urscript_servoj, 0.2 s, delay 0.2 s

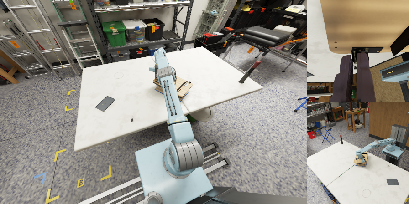R joints 9 71 -17 33 -22 128 154, 690 -119 124, -36 26 -90, -62 -78 2, 7. Torso joints 486. Base. Camera 11 159 707, 59 -21 -78, -34 -94 0
servoj([0.1634, 1.2470, -0.2945, 0.5712, -0.3813, 2.2412, 2.6909])
rq_move(231)
set_torso([0.486])
set_base([0.000, 0.000, 0.0000])

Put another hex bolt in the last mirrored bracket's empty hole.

servoj([0.1838, 1.2726, -0.2833, 0.5210, -0.4095, 2.3161, 2.6412])
rq_move(226)
